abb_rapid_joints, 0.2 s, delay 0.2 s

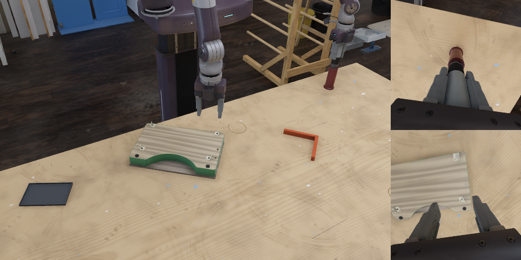R joints 0 55 4 100 0 21 39, 474 -188 199, 0 0 -100, 63 78 0, 60. L joints 54 51 28 75 0 27 -54, 318 546 167, 0 0 -100, 0 100 0, 32. Torso joints 857. Base. Camera 1327 -679 899, -70 36 -62, 46 89 -1
T_ROB_R: MoveAbsJ [0.1,54.7,4.5,100.2,-0.1,20.5,39.4], vmax, fine, tool0;
T_ROB_R: g_MoveTo 59.7;
T_ROB_L: MoveAbsJ [54.3,51.0,27.5,74.8,-0.3,26.6,-54.1], vmax, fine, tool0;
T_ROB_L: g_MoveTo 31.8;
Set_torso [857.4];
Set_base [0.0,0.0,0.0];

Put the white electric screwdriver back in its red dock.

T_ROB_R: MoveAbsJ [0.0,54.7,4.5,100.2,-0.1,20.5,39.5], vmax, fine, tool0;
T_ROB_L: MoveAbsJ [54.6,52.4,27.5,73.8,-0.2,26.2,-54.6], vmax, fine, tool0;
T_ROB_L: g_MoveTo 21.8;
Set_base [-0.1,0.0,0.0];
